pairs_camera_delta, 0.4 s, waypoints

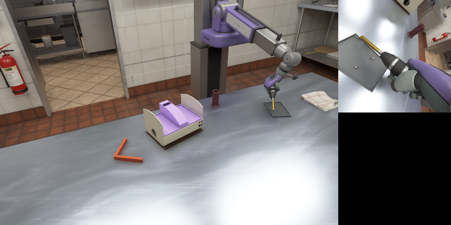R 600 -104 1342, 35 69 64, -94 23 26, 0, tips 36 65 102, 19 31 76, 6 29 74, -9 26 68, -20 28 64. Base. Camera 711, -6 -84 -53

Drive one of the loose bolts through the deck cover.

position x=+7 y=-2 z=-4 rotation rx=-2.0 ry=+7.4 rz=-4.4 thumb thumb_x=-2 thumb_y=+8 thumb_z=-5 index index_x=+0 index_y=-1 index_z=-24 middle middle_x=+0 middle_y=+0 middle_z=-3 ring ring_x=+0 ring_y=+2 ring_z=-15 little little_x=+4 little_y=+1 little_z=-5
